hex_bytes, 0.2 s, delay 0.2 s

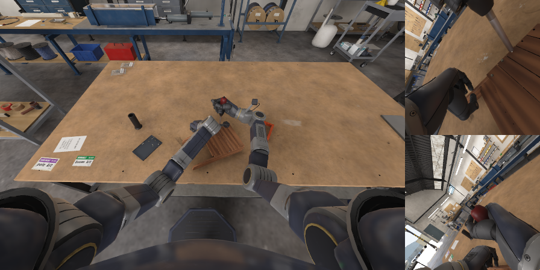R 38 468 500, -97 -3 -23, -23 -8 97, 0, tips 35 65 102, 20 38 68, 6 37 68, -9 32 64, -22 31 61. L -22 645 454, -17 98 -5, 30 0 -95, 1, tips 18 -35 106, 19 -59 108, 7 -43 74, -10 -40 66, -22 -39 59. Base. Head 0 55. Camera 699, 0 82 57, 100 0 0

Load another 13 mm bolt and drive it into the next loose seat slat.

7F9800801800800800FFF800800800800800800800800800800800800800800800800800800800800800FDE800800800800800800800800800800800800800800800800800800800800
